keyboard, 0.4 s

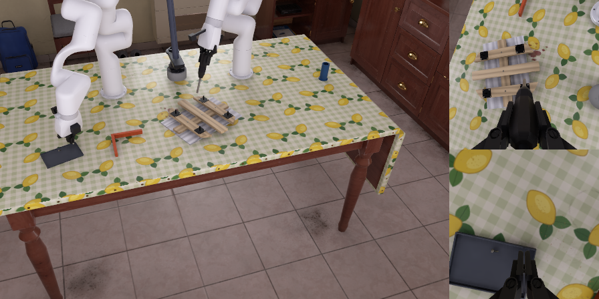R -601 1152 1400, -19 96 19, 68 -1 73, 2. L -63 971 1756, -23 91 -33, -58 14 80, 31. Camera 1961, 2 65 76, 100 -3 0

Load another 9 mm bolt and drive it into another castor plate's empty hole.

R> d46 r27 w12 i3 q10 l8 x2 L> a33 r20 s75 i3 e1 j1 x31
